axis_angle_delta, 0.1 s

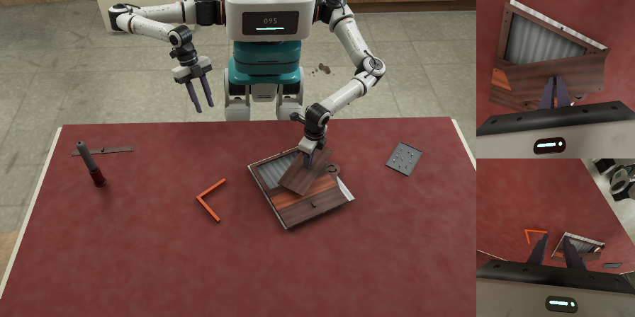R 397 -243 241, 35 25 -90, -57 82 0, 40. L 545 130 80, 0 0 -100, -83 56 0, 7. Base. Camera 1407 -113 1235, -61 -1 -79, 1 100 -2

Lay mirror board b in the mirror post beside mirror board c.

left position: -0.7 -3.0 0.0; rotation: 0.00 0.00 -1.00 14.5; gripper: 0.0
base: 0.0 0.0 0.0
